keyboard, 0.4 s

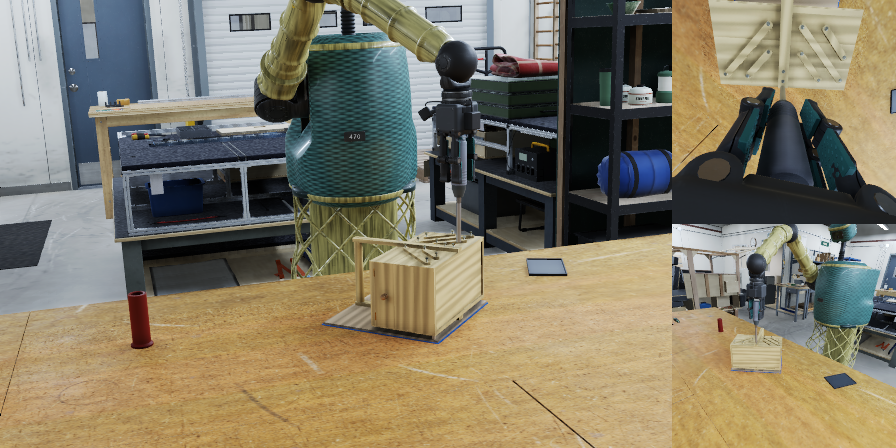R 244 294 1710, 0 100 0, 70 0 71, 33. Base. Camera 626, -1 22 97, 100 5 0

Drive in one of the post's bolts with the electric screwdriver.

> a6 w3 x10
